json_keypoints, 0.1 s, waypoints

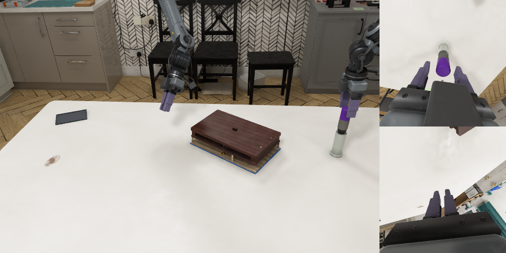R 264 -275 161, 68 3 -73, 29 91 31, 14. L 26 360 202, 0 0 -100, -86 -51 0, 62. Base. Camera 1175 450 812, -70 -47 -54, -53 85 -5
{"right": {"points": [182.6, -279.0, 249.1, 259.5, -290.2, 156.2, 269.1, -259.8, 166.5]}, "left": {"points": [25.8, 359.3, 322.2, -9.2, 339.1, 202.1, 61.2, 380.5, 202.4]}, "base": [0.0, 0.0, 0.000]}

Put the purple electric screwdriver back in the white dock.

{"right": {"points": [181.3, -278.3, 248.9, 258.8, -289.6, 156.5, 268.1, -259.0, 166.7]}, "left": {"points": [26.2, 360.3, 366.1, -8.9, 339.9, 246.0, 61.8, 380.9, 246.2]}, "base": [0.0, 0.3, 0.000]}
